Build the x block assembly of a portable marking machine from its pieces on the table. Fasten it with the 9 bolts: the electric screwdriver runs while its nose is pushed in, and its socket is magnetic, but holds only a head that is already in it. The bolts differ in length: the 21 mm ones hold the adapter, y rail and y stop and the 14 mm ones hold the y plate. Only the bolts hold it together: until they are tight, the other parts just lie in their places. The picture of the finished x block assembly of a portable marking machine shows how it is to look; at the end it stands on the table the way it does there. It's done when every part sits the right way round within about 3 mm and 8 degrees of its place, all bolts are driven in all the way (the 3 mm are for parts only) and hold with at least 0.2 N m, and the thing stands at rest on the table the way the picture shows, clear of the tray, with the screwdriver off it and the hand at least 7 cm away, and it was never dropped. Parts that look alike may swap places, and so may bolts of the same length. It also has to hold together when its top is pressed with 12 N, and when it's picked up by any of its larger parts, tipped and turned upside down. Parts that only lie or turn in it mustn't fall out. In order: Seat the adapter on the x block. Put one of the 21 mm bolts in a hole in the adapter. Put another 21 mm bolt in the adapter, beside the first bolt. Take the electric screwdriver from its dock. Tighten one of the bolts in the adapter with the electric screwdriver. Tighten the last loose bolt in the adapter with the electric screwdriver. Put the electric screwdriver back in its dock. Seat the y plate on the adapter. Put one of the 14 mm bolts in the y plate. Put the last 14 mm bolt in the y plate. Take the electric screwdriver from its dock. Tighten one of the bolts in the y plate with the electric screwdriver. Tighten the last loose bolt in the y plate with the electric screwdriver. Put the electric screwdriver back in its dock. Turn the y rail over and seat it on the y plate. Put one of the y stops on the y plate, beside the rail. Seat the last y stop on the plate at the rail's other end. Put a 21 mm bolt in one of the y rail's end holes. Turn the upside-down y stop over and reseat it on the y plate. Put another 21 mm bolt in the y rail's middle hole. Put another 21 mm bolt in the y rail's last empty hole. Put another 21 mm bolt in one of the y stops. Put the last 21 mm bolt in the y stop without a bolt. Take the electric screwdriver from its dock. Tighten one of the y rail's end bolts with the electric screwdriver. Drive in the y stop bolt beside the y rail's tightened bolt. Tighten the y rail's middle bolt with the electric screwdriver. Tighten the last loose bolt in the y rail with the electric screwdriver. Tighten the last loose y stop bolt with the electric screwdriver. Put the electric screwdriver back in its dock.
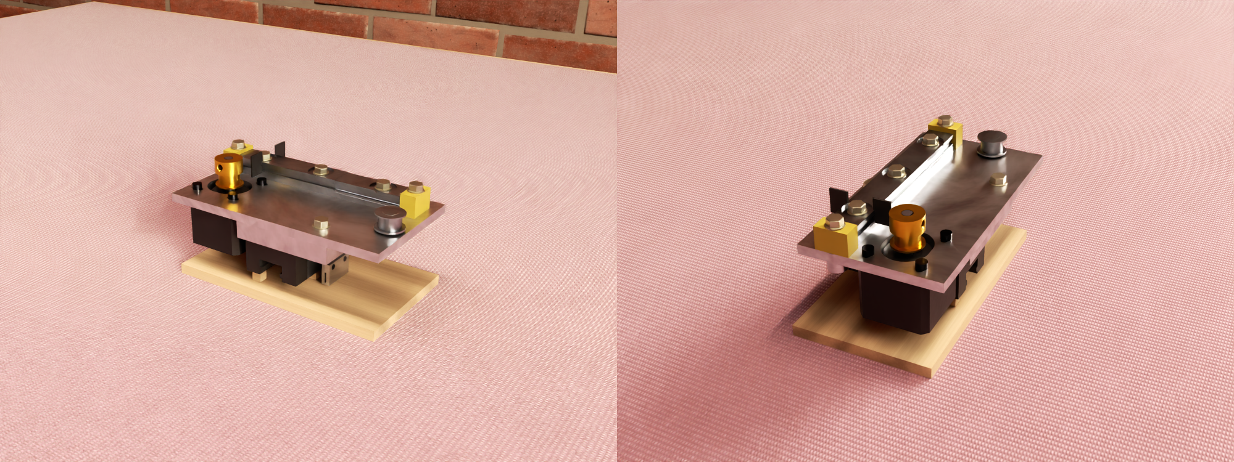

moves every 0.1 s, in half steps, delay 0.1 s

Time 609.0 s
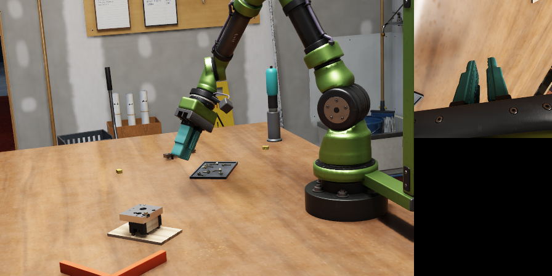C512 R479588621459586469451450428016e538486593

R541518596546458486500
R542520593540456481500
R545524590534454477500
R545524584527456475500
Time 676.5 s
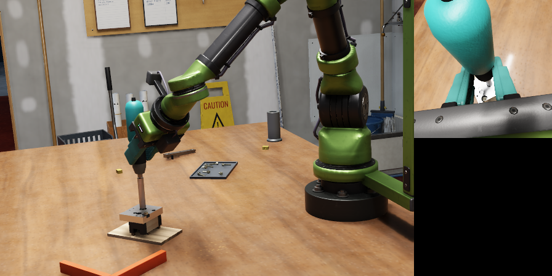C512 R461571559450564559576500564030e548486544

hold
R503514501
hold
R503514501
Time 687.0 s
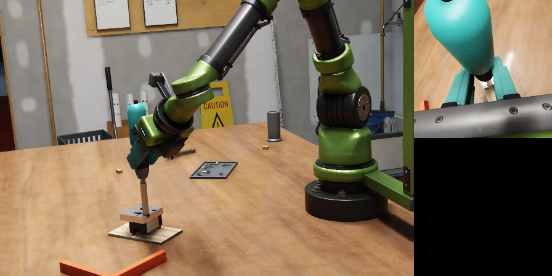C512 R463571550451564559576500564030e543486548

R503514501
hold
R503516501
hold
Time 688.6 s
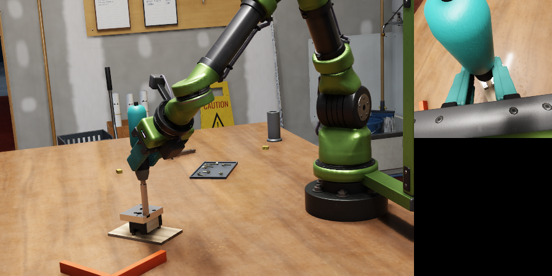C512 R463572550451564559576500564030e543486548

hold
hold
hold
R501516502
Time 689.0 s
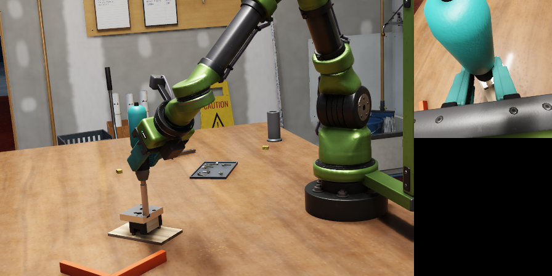C512 R463572550450564559576500564030e543486548

hold
hold
hold
hold
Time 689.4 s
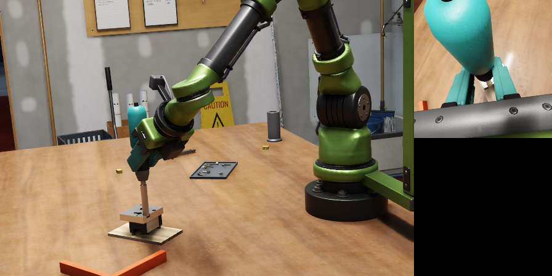C512 R463572550451564559577500564030e543486548

hold
hold
R503516501
hold
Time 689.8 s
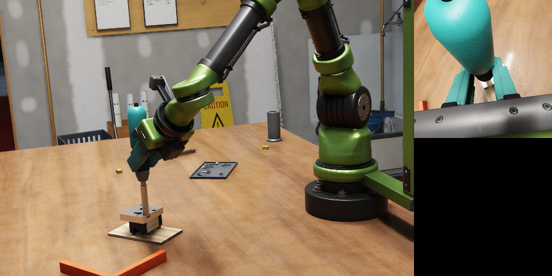C512 R463572550451564559577500564030e543486548

hold
hold
hold
hold
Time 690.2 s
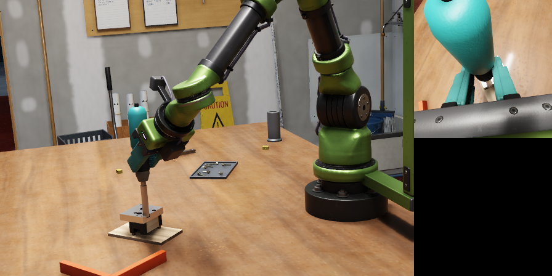C512 R463573550450564559576500564030e543486547

R501516502
hold
hold
hold
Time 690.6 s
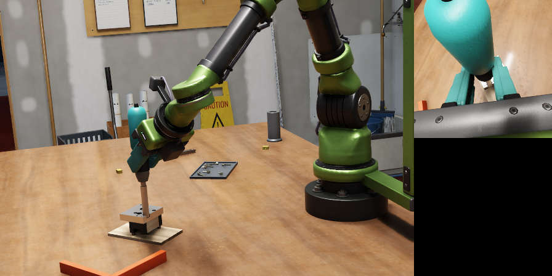C512 R463573550451564559577500564030e543486547

hold
hold
hold
R503514501
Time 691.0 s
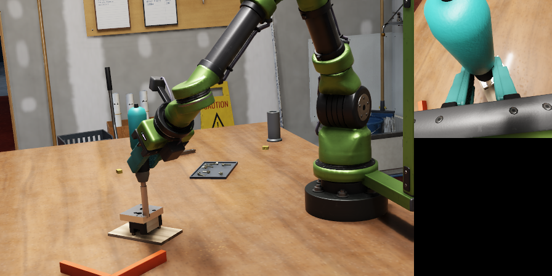C512 R463573550450564559576500565029e543486547

hold
hold
hold
hold
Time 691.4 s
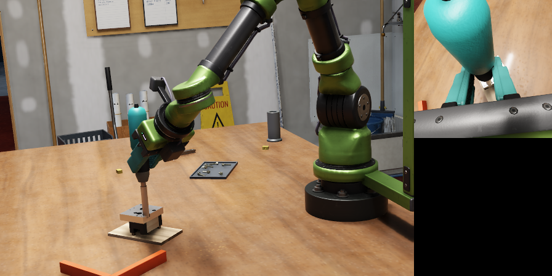C512 R463573550450564559576500565029e543486547

hold
Re482502515
hold
hold
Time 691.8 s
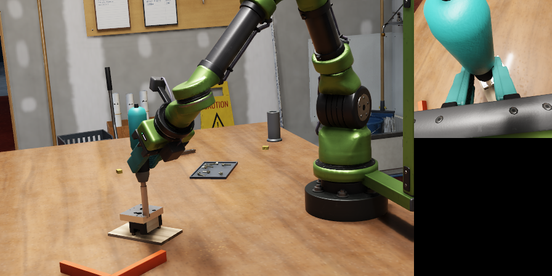C512 R463573550450564559576500565029e542486548

hold
hold
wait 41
R496462501
R490380502
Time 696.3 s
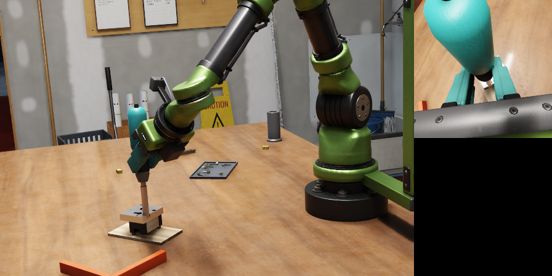C512 R463573550451564559577500564029e541486549

R491362510
R499422520500504500500
R505476538502506499500
R510488556500510500500
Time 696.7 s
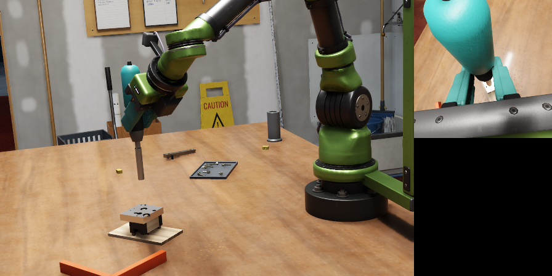C512 R462553552452566558577500564029e548482557

R514486576500512500500
R517486588500516500500
R519486595500516500500
R523486600499518498500
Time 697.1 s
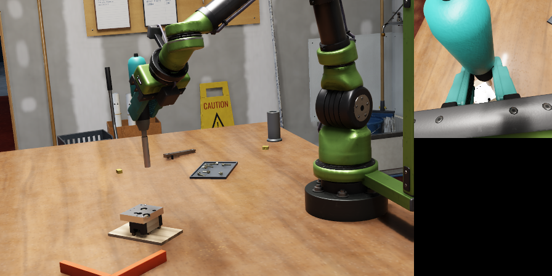C512 R465550567457566562582500557029e552480563

R525488599499518498500
R524490597500516500500
R526492597500516500500
R528494596500516500500
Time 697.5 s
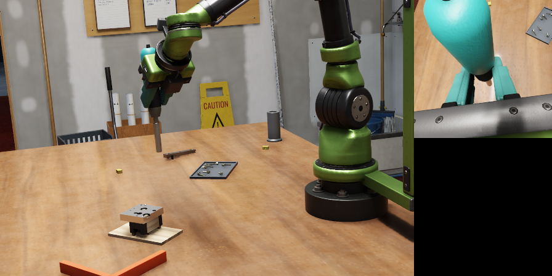C512 R469548588466567566588499547029e558479570

R528494594500516500500
R530494595500516500500
R530494595500516500500
R530494595500516500500
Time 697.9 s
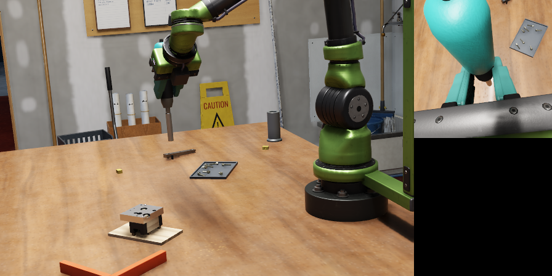C512 R475547609474567569593500536029e562478574

R533496597500516500500
R536498595500514500500
R538498595501514502500
R538496595501516502500
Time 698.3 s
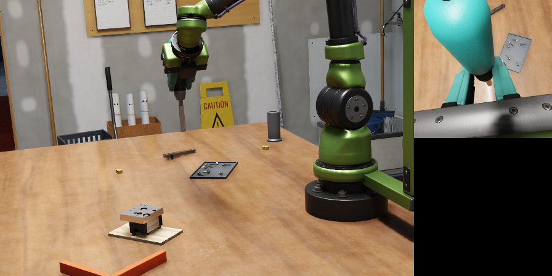C512 R482547629482568571597500525029e563478576

R536494593500516500500
R535496592502514499500
R537498591502514499500
R539496592503514501500
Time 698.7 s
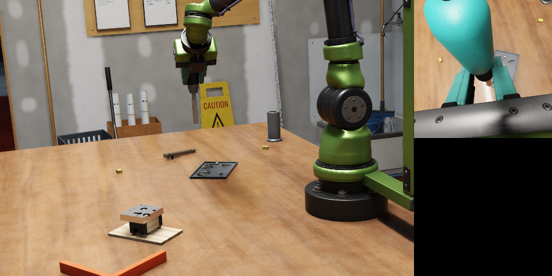C512 R490546650490568573599500514029e561478577

R541496591503516501500
R544500588500516500500
R546502586500514500500
R548500587503514501500
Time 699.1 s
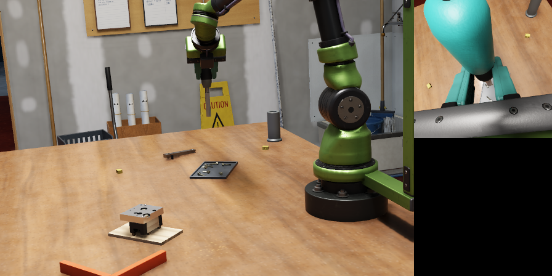C512 R498546669498568574600500503029e553479578

R548500587503514501500
R551502588502514499500
R550504586502514499500
R550504586502514499500
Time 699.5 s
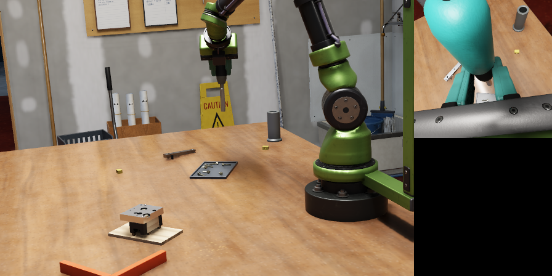C512 R509547688505567574600501492029e543482583

R549504584503514501500
R553504583503514501500
R553506583502514499500
R555508582502514499500
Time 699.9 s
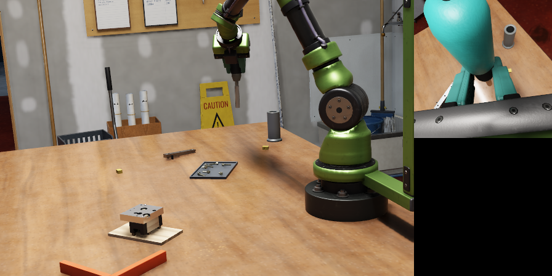C512 R520548706513566574598501482029e536487594

R557510582504516499500
R561512580504516499500e488540566
R562514578503514501500e486546567
R563512575503514501500e485552565
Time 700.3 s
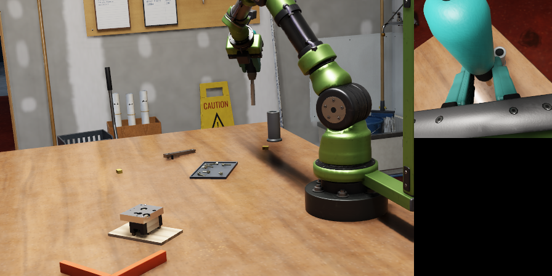C512 R533551724522565572596500470029e533494608

R554512568502512499500e486554560
R544516557504510499500e489552551
R531522540502508499500e488544538
R519526523502504499500
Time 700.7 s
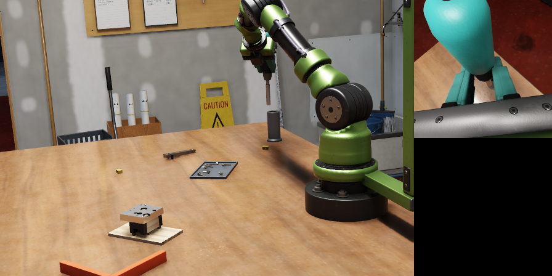C512 R545554739529565571592501462029e531505621

R508530510502502499500e488524513
R501536504
R498544501
R499550498
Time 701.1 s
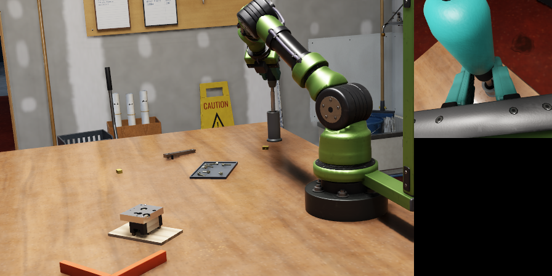C512 R547561742531564570592501460029e529511625

R497554499
R498556501
R499554503
R500546500
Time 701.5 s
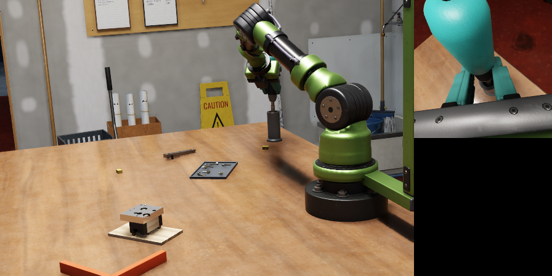C512 R547572742531564570591501460029e526515626

R500532500
R497520499
R499512498
hold
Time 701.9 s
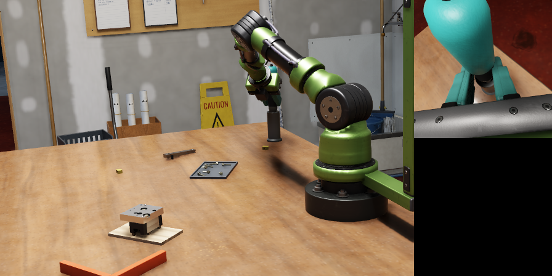C512 R547580742531564570591501459029e525518628

R500504500
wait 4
R501502502500500500520
hold
hold
hold
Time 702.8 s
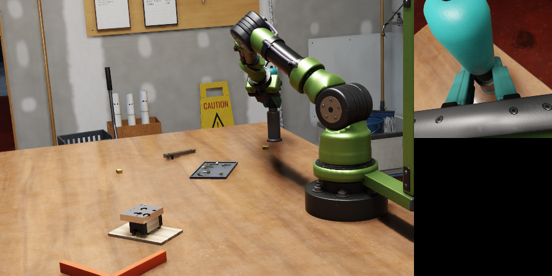C512 R547581742531564570591501459029e525519628

hold
hold
hold
hold
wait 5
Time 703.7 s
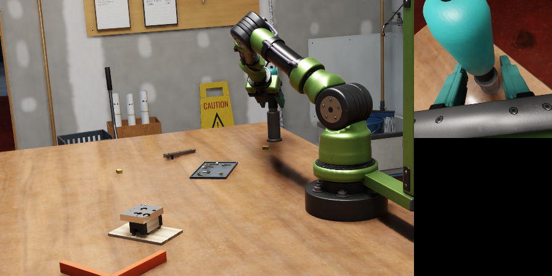C512 R547581742531564570591501460049e525519628

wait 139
R499500498
R497500491
R491498480
R483494466
R477492453
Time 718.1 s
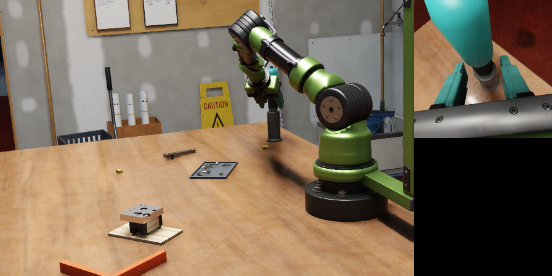C512 R546581739531564570591501460049e524518626

R464492441496498501500
R452492437494494500500e471472444
R436498436492492501500
R425504438488490502500
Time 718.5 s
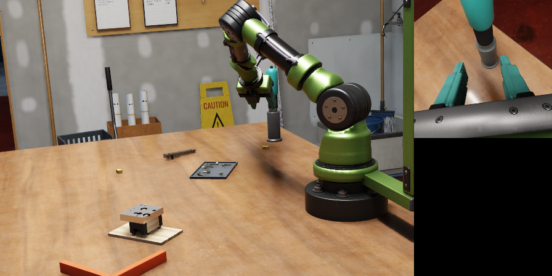C512 R538579726528566570593500462049e518512616

R417510441485488501500
R413514442484486502500
R413516440484484502500
R414516437484484502500
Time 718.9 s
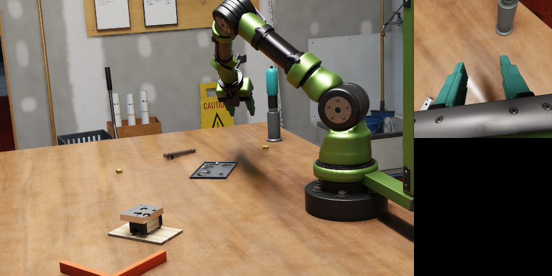C512 R520581714521573565596498471049e515507607

R416516430484484502500e488488462
R421514428485484501500
R424514425487484498500
R426512425487484498500
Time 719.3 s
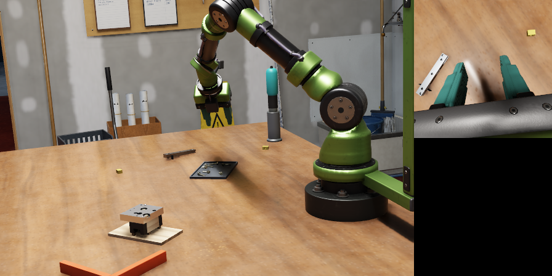C512 R503585699513580559599496483049e513504598

R429510421485482499500
R435510419484482497500
R435510415486482497500
R437510412488482496500
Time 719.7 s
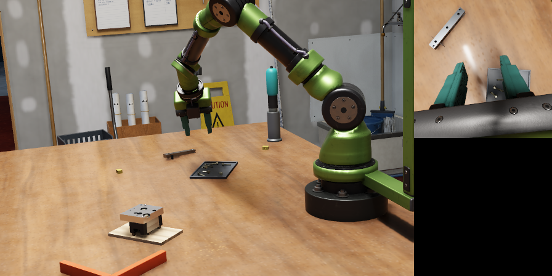C512 R488587681508586551600493497049e513501591

R443508412488482496500
R447508413488480496500
R451508411490480495500e502492463
R452506409489480493540
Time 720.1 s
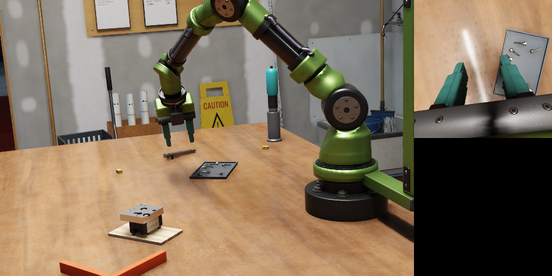C512 R476589662504589545599490512049e514499583

R454504408489478493540
R458502407489478493540
R464502405491478493540
R467504401492478495540e507494461
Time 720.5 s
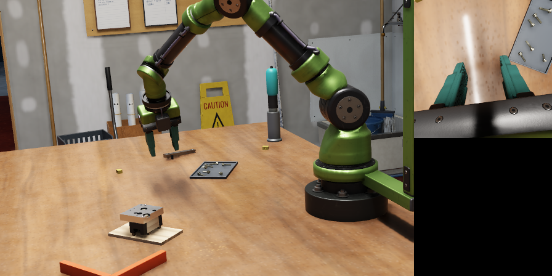C512 R467589642502592538595486528055e515497576

R470504400492476495532
R472502399493476492500
R476498398493476492500
R479496395493476492500
